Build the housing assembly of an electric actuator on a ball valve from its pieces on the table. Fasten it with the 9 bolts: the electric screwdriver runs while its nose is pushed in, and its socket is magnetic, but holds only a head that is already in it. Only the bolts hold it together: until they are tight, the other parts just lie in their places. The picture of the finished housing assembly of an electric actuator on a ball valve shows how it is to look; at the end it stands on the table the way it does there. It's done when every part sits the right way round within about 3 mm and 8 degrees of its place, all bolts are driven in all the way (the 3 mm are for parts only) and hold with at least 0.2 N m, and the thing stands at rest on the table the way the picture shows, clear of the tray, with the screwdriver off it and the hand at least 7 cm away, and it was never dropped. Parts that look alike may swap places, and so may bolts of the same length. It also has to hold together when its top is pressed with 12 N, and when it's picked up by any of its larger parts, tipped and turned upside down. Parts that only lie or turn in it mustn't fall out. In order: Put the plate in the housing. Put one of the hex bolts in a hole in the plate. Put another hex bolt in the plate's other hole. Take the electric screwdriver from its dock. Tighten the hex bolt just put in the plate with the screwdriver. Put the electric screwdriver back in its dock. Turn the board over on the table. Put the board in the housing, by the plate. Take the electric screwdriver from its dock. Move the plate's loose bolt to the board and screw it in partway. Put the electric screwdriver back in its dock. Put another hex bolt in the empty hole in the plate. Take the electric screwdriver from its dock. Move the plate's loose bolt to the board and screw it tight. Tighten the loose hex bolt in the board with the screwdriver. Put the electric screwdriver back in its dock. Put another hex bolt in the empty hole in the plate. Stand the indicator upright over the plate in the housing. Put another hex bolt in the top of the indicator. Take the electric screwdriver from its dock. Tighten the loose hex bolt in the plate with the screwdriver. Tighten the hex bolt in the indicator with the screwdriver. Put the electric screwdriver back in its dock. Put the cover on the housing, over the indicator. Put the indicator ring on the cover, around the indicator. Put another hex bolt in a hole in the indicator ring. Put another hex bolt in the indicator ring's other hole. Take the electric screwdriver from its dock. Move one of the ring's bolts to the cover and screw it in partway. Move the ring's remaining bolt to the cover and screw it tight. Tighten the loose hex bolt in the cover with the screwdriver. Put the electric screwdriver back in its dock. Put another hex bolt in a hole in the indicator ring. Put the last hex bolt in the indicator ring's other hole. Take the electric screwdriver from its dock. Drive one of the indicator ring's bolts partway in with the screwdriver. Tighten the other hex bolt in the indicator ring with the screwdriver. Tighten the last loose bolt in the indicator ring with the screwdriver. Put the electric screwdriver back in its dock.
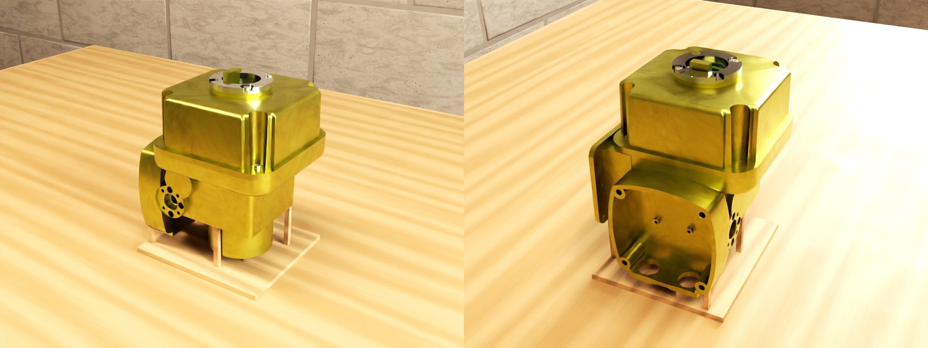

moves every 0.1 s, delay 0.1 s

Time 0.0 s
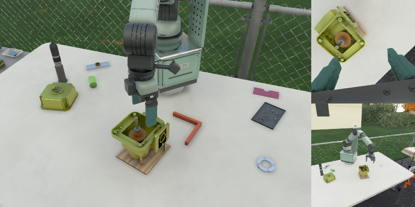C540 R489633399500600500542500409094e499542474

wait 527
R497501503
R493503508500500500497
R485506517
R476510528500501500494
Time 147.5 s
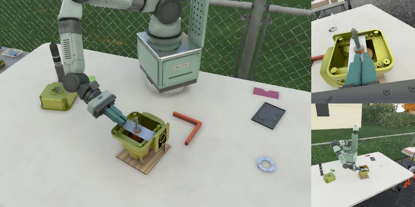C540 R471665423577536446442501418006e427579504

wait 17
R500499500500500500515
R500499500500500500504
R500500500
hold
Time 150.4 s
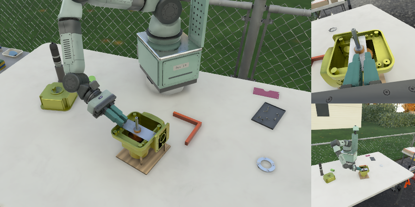C540 R471665423577536446442501418010e427579504

hold
hold
hold
hold
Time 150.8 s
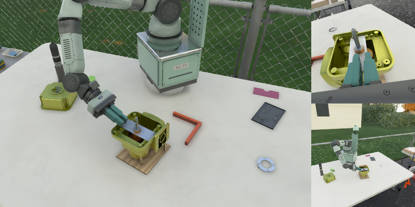C540 R471665423577536446442501418010e427579504

hold
hold
hold
hold
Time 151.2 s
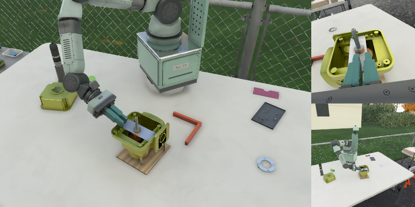C540 R471665423577536446442501418010e427579504

hold
hold
hold
hold
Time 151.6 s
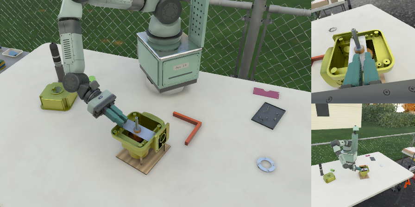C540 R471665423577536446442501418010e427579504

hold
hold
hold
hold
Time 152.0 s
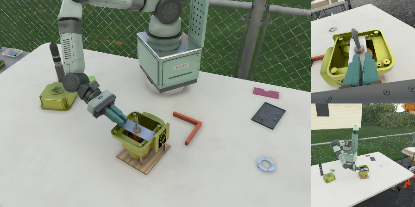C540 R471665423577536446442501418010e427579504

hold
hold
hold
hold
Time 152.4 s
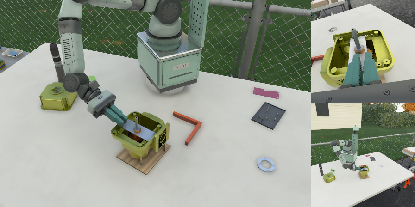C540 R471665423577536446442501418010e427579504

hold
hold
hold
hold
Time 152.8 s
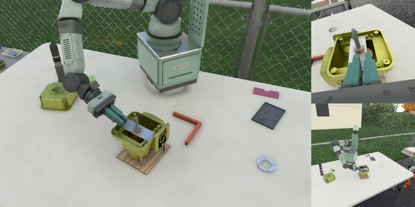C540 R471665423577536446442501418010e427579504

hold
hold
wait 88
R500498500
R501494500
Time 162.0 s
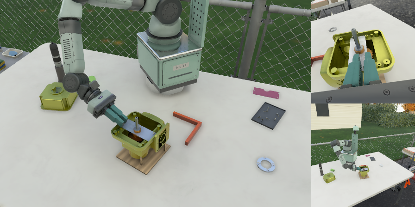C540 R471665423577536446442501418010e427579504

R500487500500500501505
R497477503501500502500
R494468507503500504507
R491460512505500507500
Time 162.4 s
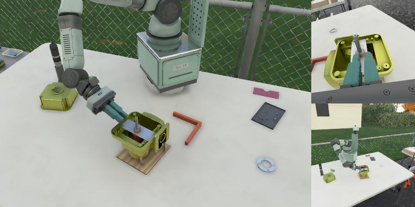C540 R471659423576537446442500418015e429574506

R488456516506499509504
R484458520506499510500
R480465525507500510504
R475476532507500510500
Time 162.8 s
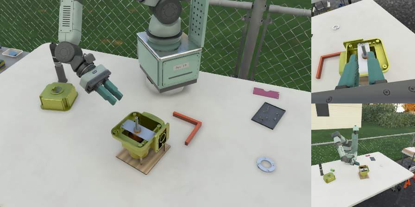C540 R466642430571550450443500418021e439552511

R471487536507500509503
R467496540507500509500
R464501542507500509503
R464504543507499510500
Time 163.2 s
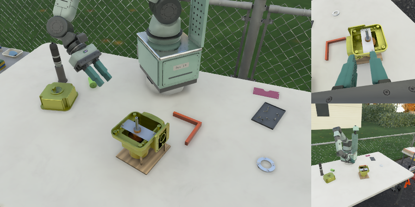C540 R454635444563564455442500419028e449540518

R464504545507499510503
R464503546507500510500
R465502546507500510503
R464502546507500510500
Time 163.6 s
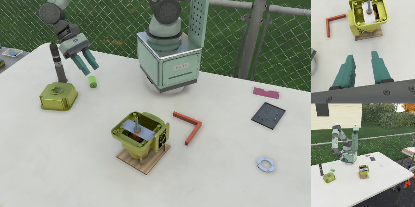C540 R439637463553576462442500419034e452535524

R463503544507500510503
R463502543507500510500
R464501543507500510503
R463501545507500510500
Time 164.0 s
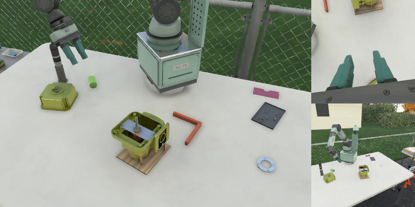C540 R424637482541586470442500419040e454533529

R461502546508500510503e497501512
R463502545508500510500
R463502544507500510503
R462501546507500510500
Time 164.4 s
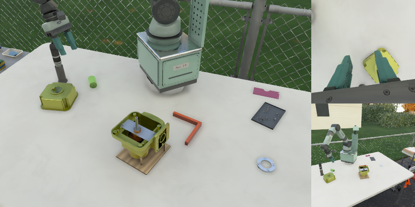C540 R409638501529594480442500419046e453533533

R462501547507500510503
R463501546507500510500
R463501545507500510503
R467500541507500509500
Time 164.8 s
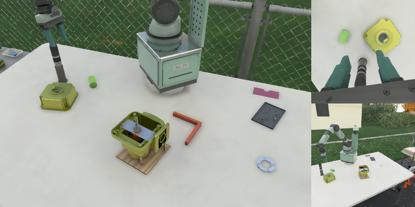C540 R393638520515598489442500419052e451535537

R471503537506500509500
R477509529506500508500
R484513518504500506500
R492514508502500503500
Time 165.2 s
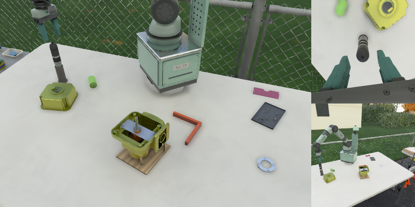C540 R381640536503600498442500419055e448537539

R497511503501500502500
R500506500
hold
hold
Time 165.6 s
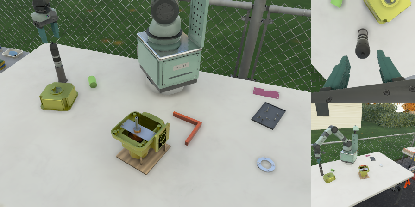C540 R379644538500600500442500419055e446539539

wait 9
R500501500
R499503500
R500505500
R500509500
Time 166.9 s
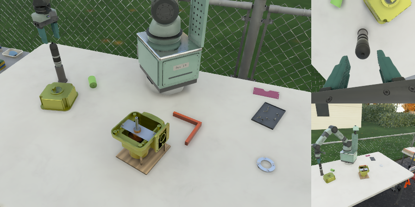C540 R379645538500600500442500419055e446539539

R500513500
R500516499
R501519499
R501524500
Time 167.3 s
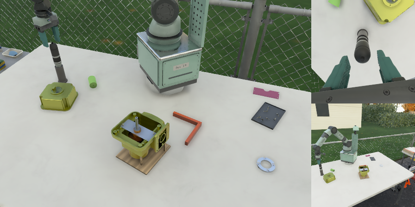C540 R379650538500600500442500419055e443541539

R501527500
R500527500
R500525499
R500518500
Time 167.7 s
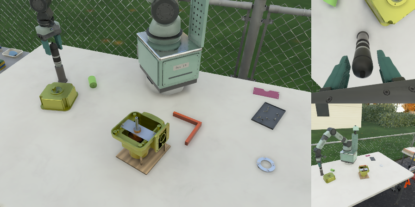C540 R379660538500600500442500419055e439546539

R500510500
R500504500
R500502500
hold
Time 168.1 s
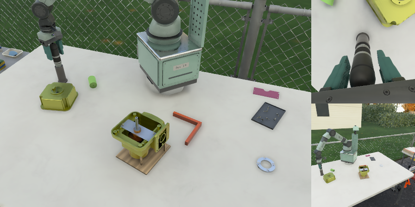C540 R379666538500600500442500419055e436549539

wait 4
R500500500500500500460
R500500500500500500460
R500500500500500500460
R500500500500500500460
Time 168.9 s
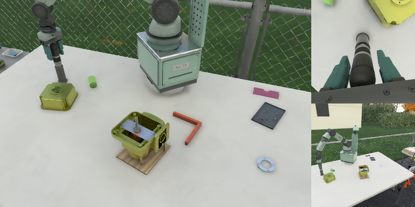C540 R379666538500600500442500419049e436549539

R500500499500500500464
hold
hold
hold
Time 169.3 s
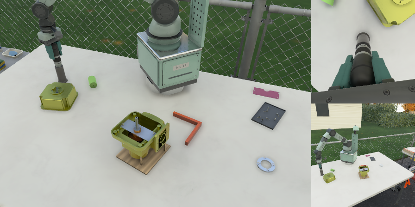C540 R379666538500600500442500419035e436549539

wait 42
R499497499
R499491499
R499479499
R500465500
